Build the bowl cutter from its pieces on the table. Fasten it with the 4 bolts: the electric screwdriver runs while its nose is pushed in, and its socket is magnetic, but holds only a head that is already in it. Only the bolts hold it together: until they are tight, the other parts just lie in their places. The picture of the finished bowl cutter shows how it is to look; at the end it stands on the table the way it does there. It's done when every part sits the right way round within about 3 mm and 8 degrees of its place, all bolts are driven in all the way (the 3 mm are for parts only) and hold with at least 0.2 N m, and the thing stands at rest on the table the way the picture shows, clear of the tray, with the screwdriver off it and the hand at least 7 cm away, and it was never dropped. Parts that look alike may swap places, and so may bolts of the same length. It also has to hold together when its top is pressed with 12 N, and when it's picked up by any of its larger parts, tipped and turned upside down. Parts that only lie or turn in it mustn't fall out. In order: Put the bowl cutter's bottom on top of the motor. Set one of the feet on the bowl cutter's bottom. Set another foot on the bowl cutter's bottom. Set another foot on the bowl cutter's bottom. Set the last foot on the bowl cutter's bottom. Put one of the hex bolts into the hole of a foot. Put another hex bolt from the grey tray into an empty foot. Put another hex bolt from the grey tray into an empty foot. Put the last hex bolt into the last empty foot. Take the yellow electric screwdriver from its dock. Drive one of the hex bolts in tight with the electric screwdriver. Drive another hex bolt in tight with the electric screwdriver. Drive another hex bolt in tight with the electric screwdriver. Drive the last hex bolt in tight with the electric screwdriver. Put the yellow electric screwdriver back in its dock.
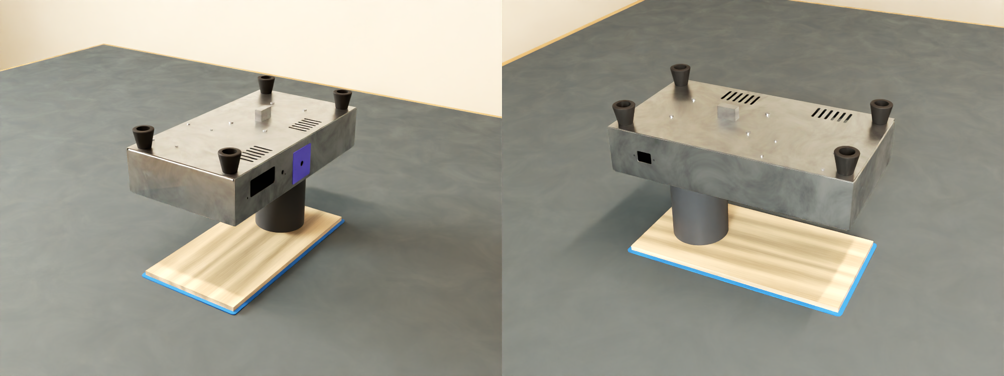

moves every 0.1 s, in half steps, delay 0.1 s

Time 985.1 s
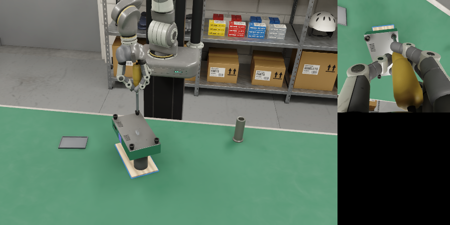C535 R473688563510599494596492527019t500488676i530502674m500530679r470501673e494579655

R504498505
R504498505
hold
hold
hold
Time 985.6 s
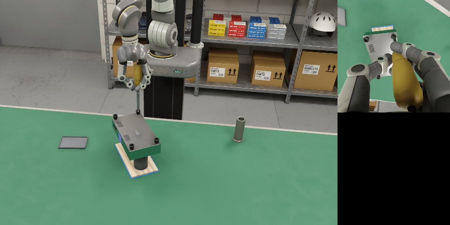C535 R474689564510599494596492527019t500488676i530502674m500530679r470501673e495579655

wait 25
R500502500
R500506500
R502510501
R502510501
R502512501
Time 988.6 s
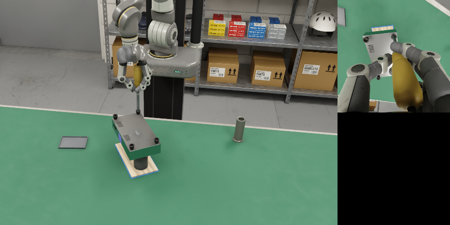C535 R474690564510599494596492527019t500488675i530502674m500530679r470501673e495579655

hold
hold
hold
R499508502
hold
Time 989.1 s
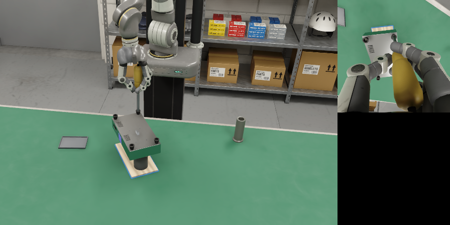C535 R474690564510599494596492527019t500488675i530502674m500529679r470501673e494579655

R500510500
hold
R502508501
hold
R501508503
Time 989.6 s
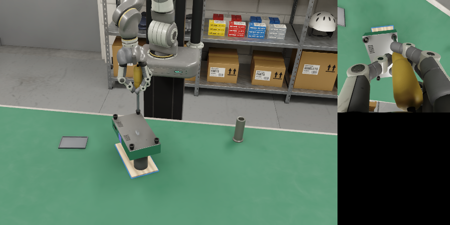C535 R474691564510599494596492527019t500488675i530502674m500530679r470501673e494579654

hold
R500510500
hold
R502508501
hold
